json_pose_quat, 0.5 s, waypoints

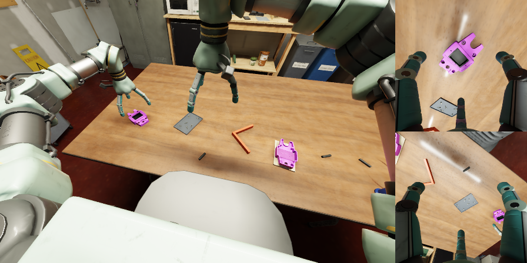R 449 60 298, -1 0 -100, 0 100 0, 142, tips 0 -82 147, 71 41 147, -71 41 147. L 560 465 103, 2 0 -100, 65 76 1, 142, tips 0 79 147, 68 -39 147, -69 -40 147. Base. Camera 100 19 549, 61 14 -78, 22 -98 0
{"right": {"position": [0.449, 0.060, 0.298], "rotation": [0.004, -0.001, -1.000, 0.001], "gripper": 0.142, "thumb": [0.000, -0.082, 0.147], "index": [0.071, 0.041, 0.147], "middle": [-0.071, 0.041, 0.147]}, "left": {"position": [0.560, 0.465, 0.103], "rotation": [0.011, 0.349, 0.937, 0.002], "gripper": 0.142, "thumb": [0.000, 0.079, 0.147], "index": [0.068, -0.039, 0.147], "middle": [-0.069, -0.040, 0.147]}, "base": [0.000, 0.000, 0.000]}

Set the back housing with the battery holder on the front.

{"left": {"position": [0.562, 0.465, 0.101], "rotation": [0.003, -0.003, 1.000, 0.002], "gripper": 0.124, "thumb": [0.000, 0.070, 0.149], "index": [0.057, -0.033, 0.150], "middle": [-0.058, -0.034, 0.150]}}
